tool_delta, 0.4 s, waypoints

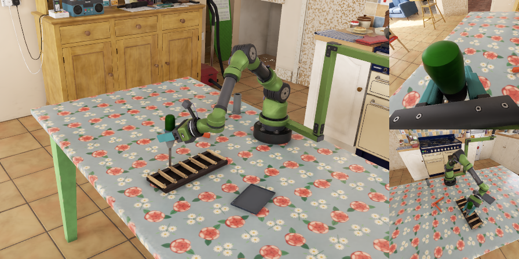R -97 662 1328, -82 42 39, 42 -4 91, 42. Camera 814, 1 43 90, 100 -2 0

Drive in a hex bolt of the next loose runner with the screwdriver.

R483459472483529467490
